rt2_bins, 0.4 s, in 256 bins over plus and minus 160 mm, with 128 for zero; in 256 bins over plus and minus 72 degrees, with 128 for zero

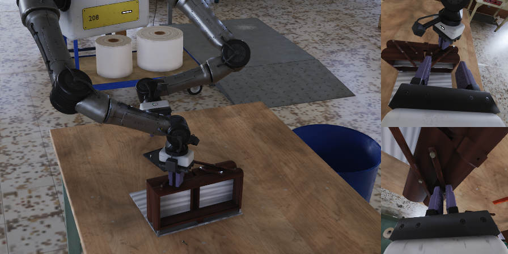R 508 -23 180, 0 0 -100, 84 54 0, 10. L 351 25 274, 90 -26 -36, -27 -96 0, 54. Base. Camera 1778 -905 1174, -71 52 -46, 58 81 2

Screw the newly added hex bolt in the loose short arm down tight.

0 128 128 129 128 128 219 228 128 128 128 128 128 128 108 128 128 128
